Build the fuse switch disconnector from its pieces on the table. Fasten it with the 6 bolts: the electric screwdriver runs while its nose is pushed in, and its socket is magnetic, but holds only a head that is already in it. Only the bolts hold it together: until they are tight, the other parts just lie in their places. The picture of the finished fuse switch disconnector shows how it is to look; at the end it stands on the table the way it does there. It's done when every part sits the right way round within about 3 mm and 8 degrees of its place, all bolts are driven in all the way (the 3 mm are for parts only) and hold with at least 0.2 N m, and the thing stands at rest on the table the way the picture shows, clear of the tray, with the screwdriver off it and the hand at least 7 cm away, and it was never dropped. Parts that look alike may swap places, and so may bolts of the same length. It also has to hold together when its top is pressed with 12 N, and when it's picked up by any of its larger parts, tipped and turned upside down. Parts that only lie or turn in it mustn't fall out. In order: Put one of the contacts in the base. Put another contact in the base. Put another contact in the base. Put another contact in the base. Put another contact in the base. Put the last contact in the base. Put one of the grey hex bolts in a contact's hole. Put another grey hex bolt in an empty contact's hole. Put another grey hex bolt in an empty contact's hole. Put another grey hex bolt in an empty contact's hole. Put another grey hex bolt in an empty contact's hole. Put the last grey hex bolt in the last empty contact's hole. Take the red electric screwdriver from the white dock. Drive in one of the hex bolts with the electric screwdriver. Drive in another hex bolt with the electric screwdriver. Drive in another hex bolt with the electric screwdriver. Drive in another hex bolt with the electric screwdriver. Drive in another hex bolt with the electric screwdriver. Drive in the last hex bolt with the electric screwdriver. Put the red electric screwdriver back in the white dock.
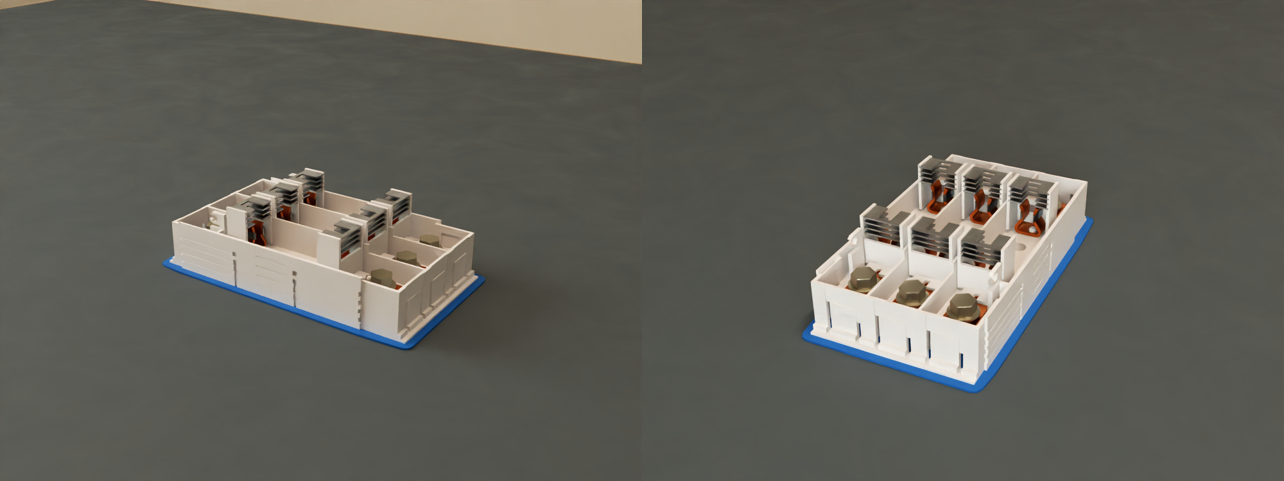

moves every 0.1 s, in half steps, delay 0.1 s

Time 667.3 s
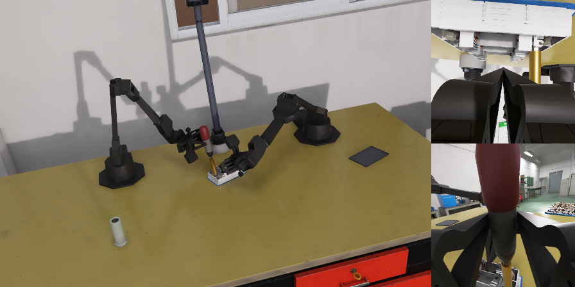C530 R470732662580487441441501420031 L479762665448549570420499441000

R501508496497502506500
R501512496
R501514496497502508500
R501514496
hold
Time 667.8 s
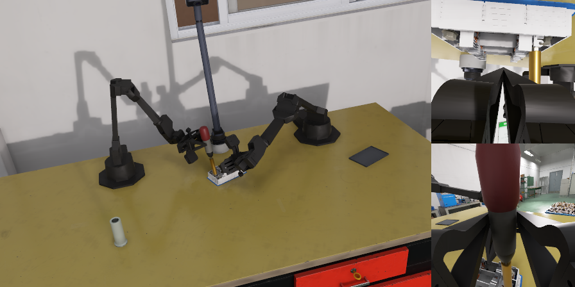C530 R470733662580487441441501420031 L479762665448549570420499441000

hold
R499508494497502506500
hold
R499508494
hold
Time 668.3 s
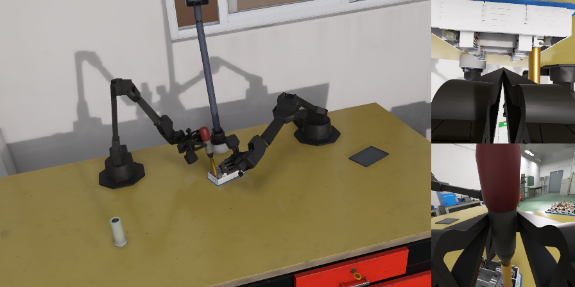C530 R470733662580488441441500419031 L479762665448549570420499441000

hold
hold
hold
hold
hold
hold
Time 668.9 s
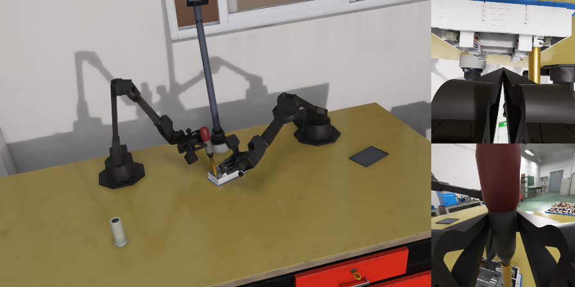C530 R470733662580488441441500419031 L479762665448549570419499441000

R499504494
R501492494500502500500
R501482496501502496500
R502478498
R504474503499500494500
R505472505
R507468505
R510464501
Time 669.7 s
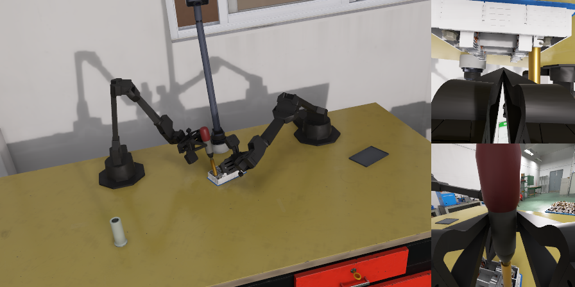C530 R470733662580488441441500419031 L479762665448549570419499441000

R510462497499500496500
R513462496501500496500
R513462494503502496500
R515462492503502496500
R515460490504502497500
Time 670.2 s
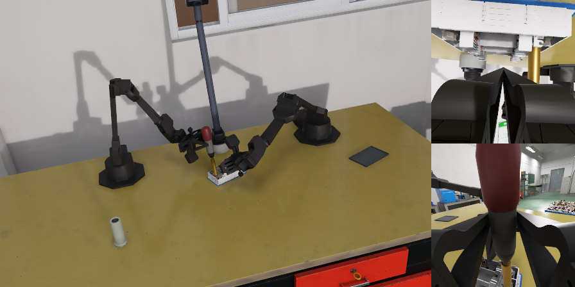C530 R472733662581491441441498419031 L479762665448549570419499441000

R515460490504500497500
R515460490504500497500
R515460490503500496500
R515458490503502496500
R513458490503502494500
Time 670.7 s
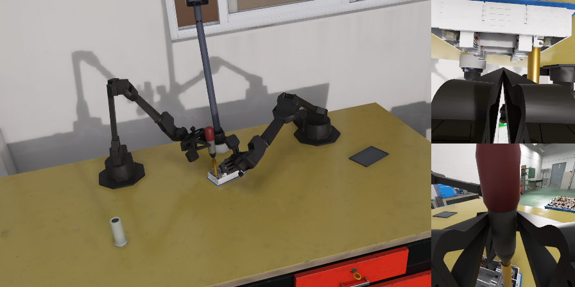C530 R474733660581497441441497419031 L479762665448549570419499441000

hold
R509458495
hold
hold
hold
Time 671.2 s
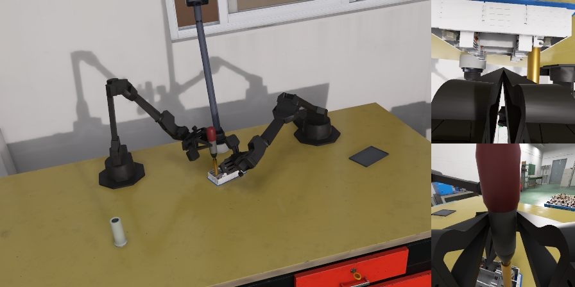C530 R476733660581500441441497420031 L479762665448549570419499441000

hold
hold
hold
hold
hold
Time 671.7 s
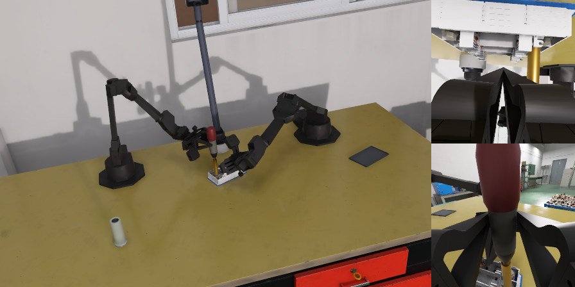C530 R476733660580500441441497420031 L479762665448549570419499441000

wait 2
L496482497
R504458499 L494484497
R502466498499500490500 L494492497
R502482498499500494500 L496506499
R500492498498500498500 L496518501500500502500
R500498498 L496524503
R500502498500498500500 L496522503
R500504498 L496516503
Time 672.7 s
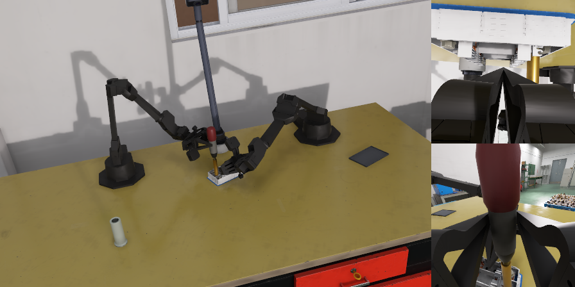C530 R476733659580500441441497420031 L479765665448549570420499441000

R498506498502500502500 L496510503
R498510500 L496506501
R498512500501500504500 L496504501
R498516500 L498502502
R498516500 L498502502498500500500
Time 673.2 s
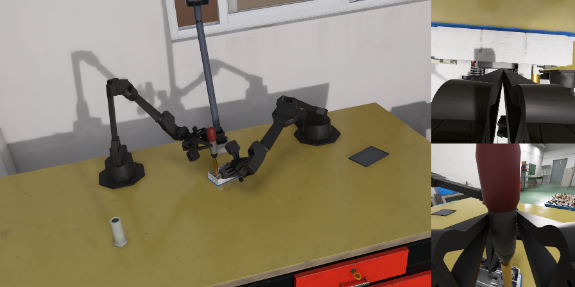C530 R476733659581500441441497419031 L479769666448549570420499441000

R498516500 L498504502
R498514500501500504500 L500506502
L502508500
L502510500500500498500
R496514497 L502512500499500496500
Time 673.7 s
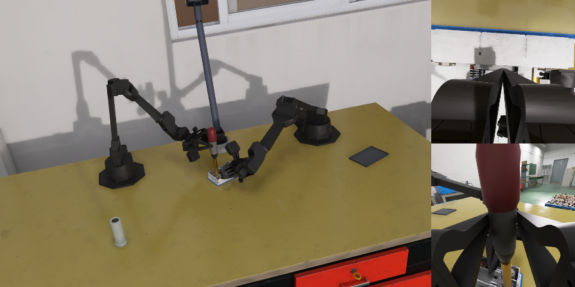C530 R476734660581501441441496419031 L479770666448548570420499441000

L502516500
L504518501
R496514497 L504520503501498494500
R496516497 L504522503
R496518497
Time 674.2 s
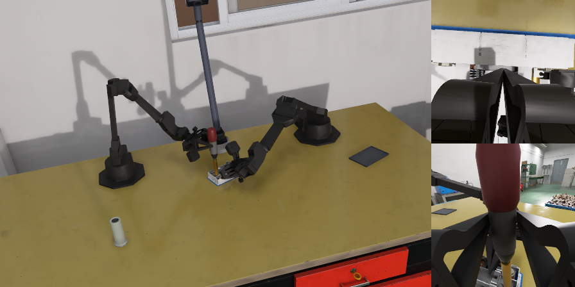C530 R476734660581501442442496419031 L479770666447548570420499441000

L504524503
hold
R496520497
hold
hold
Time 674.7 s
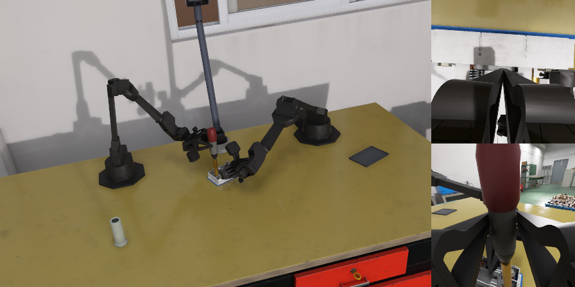C530 R476734660581500442442496419031 L479770666447548570420499440000

R496522497
hold
hold
R496524497
hold
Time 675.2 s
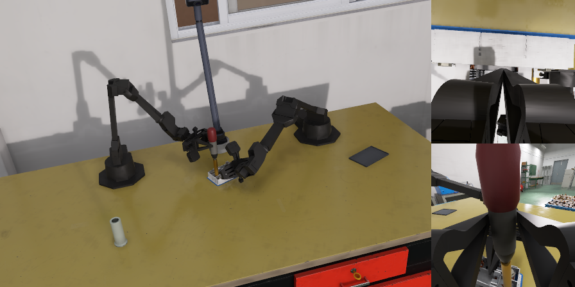C530 R476734660581500442442496419031 L479770666447548570420499440000

hold
R494526497
hold
hold
hold
